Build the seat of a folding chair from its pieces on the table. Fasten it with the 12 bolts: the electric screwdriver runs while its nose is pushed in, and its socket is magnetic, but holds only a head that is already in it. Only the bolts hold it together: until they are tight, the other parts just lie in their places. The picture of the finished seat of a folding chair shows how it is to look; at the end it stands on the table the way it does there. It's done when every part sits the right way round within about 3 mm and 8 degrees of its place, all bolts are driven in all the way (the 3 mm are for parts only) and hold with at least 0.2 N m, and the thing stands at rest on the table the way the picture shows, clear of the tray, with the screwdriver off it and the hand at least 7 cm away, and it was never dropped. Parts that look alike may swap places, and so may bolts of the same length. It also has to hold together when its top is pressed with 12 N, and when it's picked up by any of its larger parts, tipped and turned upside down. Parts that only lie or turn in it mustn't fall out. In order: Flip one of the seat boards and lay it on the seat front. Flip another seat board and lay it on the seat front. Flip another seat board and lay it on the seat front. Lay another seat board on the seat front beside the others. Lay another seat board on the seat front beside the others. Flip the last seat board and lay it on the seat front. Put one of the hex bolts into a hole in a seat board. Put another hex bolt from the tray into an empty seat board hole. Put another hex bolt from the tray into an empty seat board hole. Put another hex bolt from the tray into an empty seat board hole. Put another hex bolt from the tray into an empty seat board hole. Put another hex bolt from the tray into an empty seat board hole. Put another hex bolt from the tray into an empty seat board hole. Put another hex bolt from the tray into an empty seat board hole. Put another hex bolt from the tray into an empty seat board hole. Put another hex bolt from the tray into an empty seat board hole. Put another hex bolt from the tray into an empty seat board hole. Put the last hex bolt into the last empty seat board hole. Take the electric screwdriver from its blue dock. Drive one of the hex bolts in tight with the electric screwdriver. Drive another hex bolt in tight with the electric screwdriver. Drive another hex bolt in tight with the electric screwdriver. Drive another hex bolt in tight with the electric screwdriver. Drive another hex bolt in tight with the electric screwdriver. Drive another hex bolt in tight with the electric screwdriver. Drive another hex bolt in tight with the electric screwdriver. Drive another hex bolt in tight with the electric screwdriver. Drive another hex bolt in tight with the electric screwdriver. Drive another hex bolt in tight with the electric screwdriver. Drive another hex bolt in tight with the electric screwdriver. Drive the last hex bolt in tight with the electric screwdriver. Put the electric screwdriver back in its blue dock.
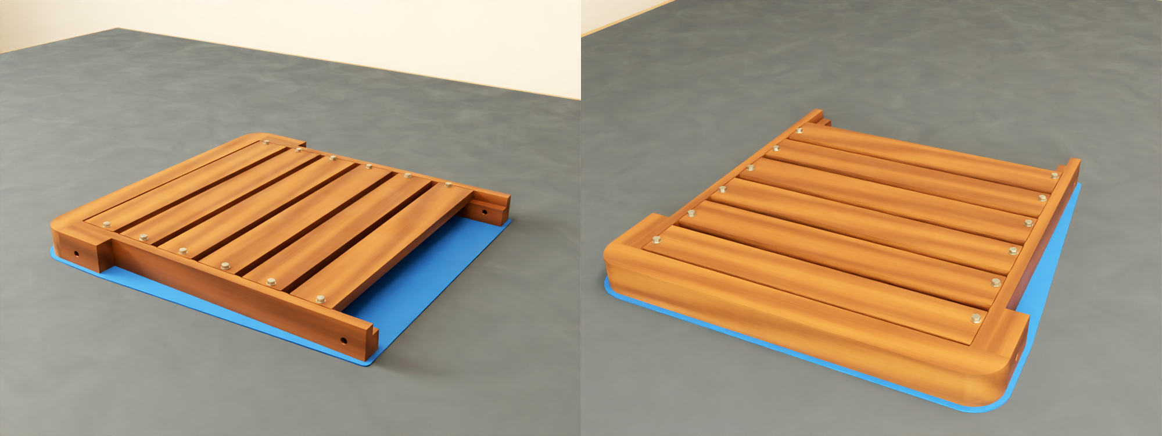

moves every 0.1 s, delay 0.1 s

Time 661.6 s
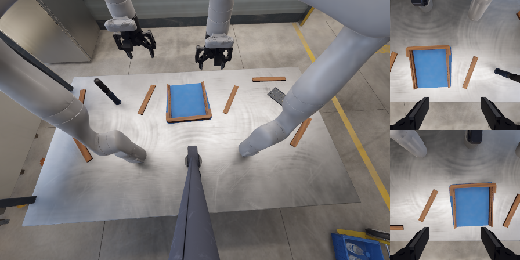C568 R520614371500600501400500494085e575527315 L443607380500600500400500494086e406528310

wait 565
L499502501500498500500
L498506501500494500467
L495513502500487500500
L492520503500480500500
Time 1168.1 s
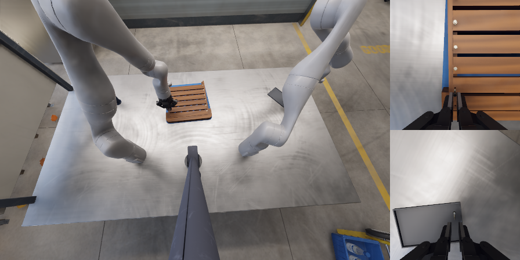C568 R665693386502600496556495418013e604563376 L459687361500600499599500510006e447538327

R500513501495499497500 L500506500
R500509500 L500505500
R499505502 L500504501
R500501501
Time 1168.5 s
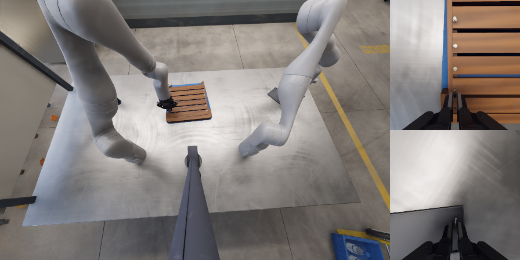C568 R665698387506599490557488419008e602567380 L459689361500600499599500510006e447539328

R498500502501500501500
R498501502504500503500
R500502500506500504500
R500502499507500504500
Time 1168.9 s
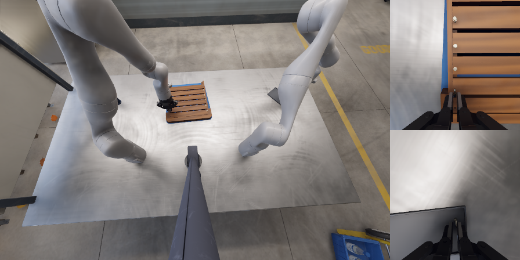C568 R665698387503600493557493418008e606566377 L459689361500600499599500510006e447539328

R500502499506500504500
hold
hold
R500501500500500500493
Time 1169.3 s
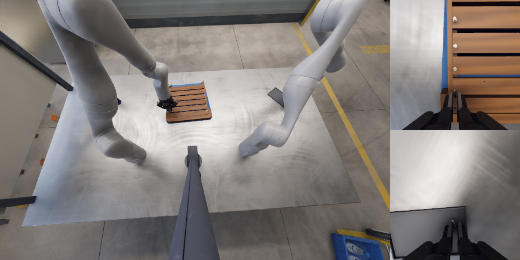C568 R665698387499600500558501418008e610564374 L459689361500600499599500510006e447539328

hold
hold
hold
hold
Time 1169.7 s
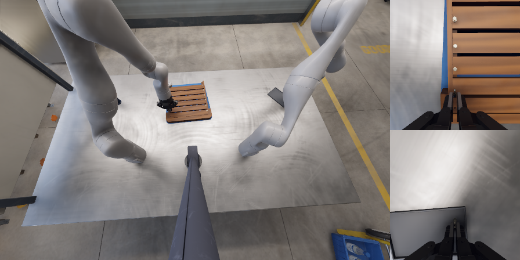C568 R665698387499600500558501418002e610564374 L459689361500600499599500510006e447539328

hold
hold
hold
hold
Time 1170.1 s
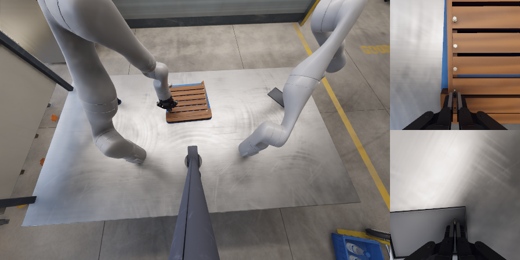C568 R665698387499600500558501418002e610564374 L459689361500600499599500510006e447539328

hold
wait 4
L500503501
L500502501
L500501501
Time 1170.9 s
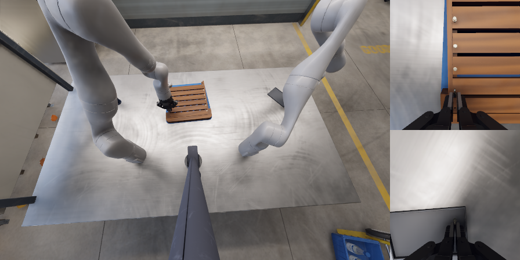C568 R665698387499600500558501418002e610564374 L459689361500600499599500510006e447539328

L499500501
hold
L500500501
hold
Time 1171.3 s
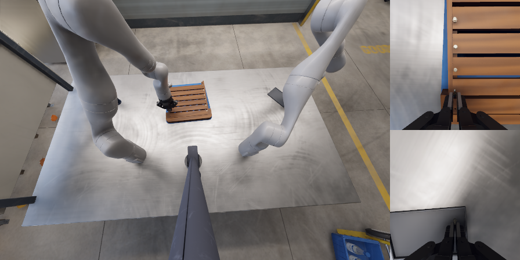C568 R665698387499600500558500418002e610564374 L459689361500600499599500510006e447539329

L500501500
hold
hold
hold
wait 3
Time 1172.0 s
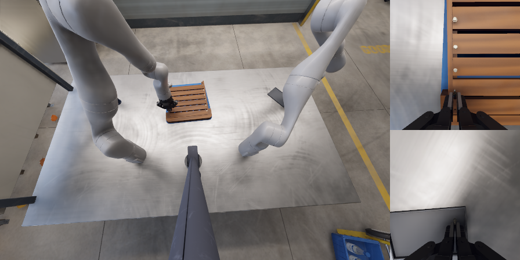C568 R665698387499600500558500418002e610564374 L459689362500600499599500510006e447539329

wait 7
R500499500 L500501500
R500494500 L500502500
R500484501 L500504500
R500472501500499500500 L500504500
R494468501500496501500e487484489 L500503500500500500514
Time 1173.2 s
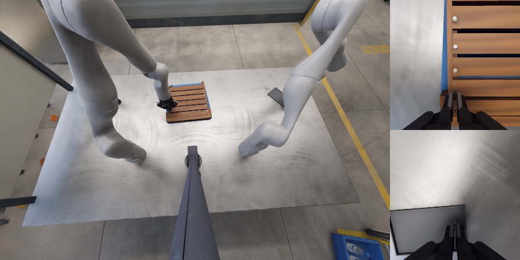C568 R665695387499600500558501418002e609562373 L459690362500600499599500510006e448540329

R484471500501491503500 L500501500500500500506
R471477499501485506500
R460482499502479508500
R453486498502475509500 L501498500
